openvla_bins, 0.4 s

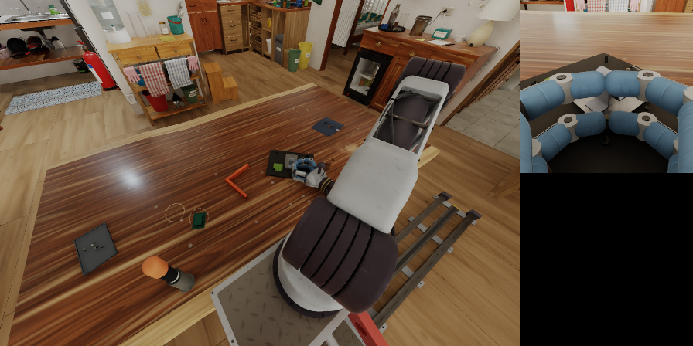R 162 -40 784, -61 -53 59, 79 -49 38, 0, tips 18 -7 129, 18 6 129, -18 9 131, -18 -8 131. Base. Head -34 50. Camera 1373, 0 -64 -77

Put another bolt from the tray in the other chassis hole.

128 129 129 128 128 128 0 128 128 129 128 128 129 128 129 129 128 127 129 128 128 128 128 128
